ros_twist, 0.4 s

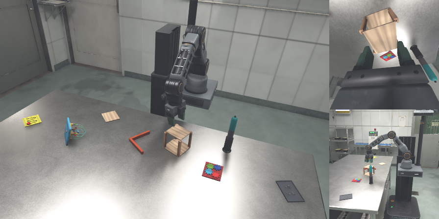R 70 -483 175, 13 5 -99, 42 90 10, 60. Base. Camera 321 -1443 872, -26 80 -54, 94 34 5

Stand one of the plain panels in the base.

twist: {linear: {x: -0.039, y: 0.004, z: 0.017}, angular: {x: 0.34, y: -0.50, z: -0.33}}
gripper: {position: 0.024}
cmd_vel: {linear: {x: 0.000, y: 0.000}, angular: {z: 0.000}}
